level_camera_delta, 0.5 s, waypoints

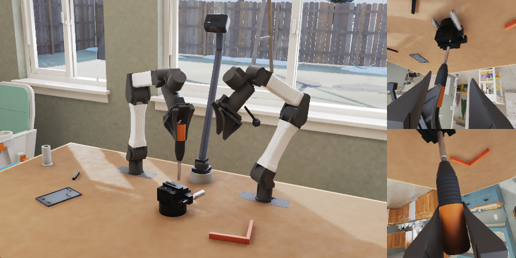R -38 446 1408, 33 68 -65, 87 4 49, 36. L 114 437 1436, -63 76 -18, 28 1 -96, 64. Camera 728, 1 28 96, 100 -2 0

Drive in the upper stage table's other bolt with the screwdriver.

R502505500500499501490 L500500500500500500500
